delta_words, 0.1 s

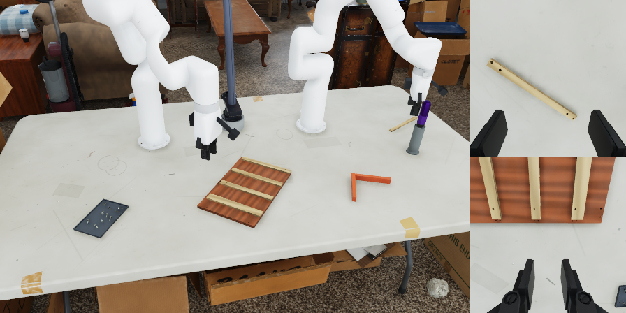R -84 710 1083, 0 100 0, -46 0 -89, 31. L 734 766 1485, 0 100 0, -25 0 -97, 89. Camera 861, 0 56 83, 100 0 0

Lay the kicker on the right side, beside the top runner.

L left 2 ccw 1 close 40
